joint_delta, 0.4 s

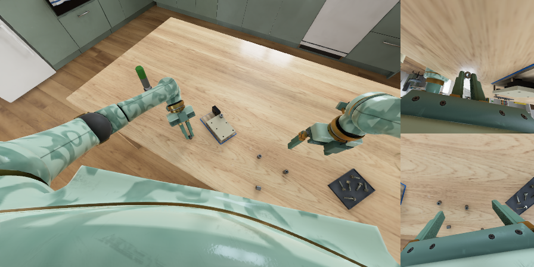R joints 87 70 -103 122 101 -88 80, 373 -320 141, 0 0 -100, 0 -100 0, 110. L joints 46 24 -55 68 125 -114 110, 398 115 28, -52 -46 -72, 66 -75 0, 15. Torso joints 346. Base. Camera 126 12 602, 45 9 -89, 19 -98 0

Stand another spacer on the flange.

L544504452623417502598485 B500500500
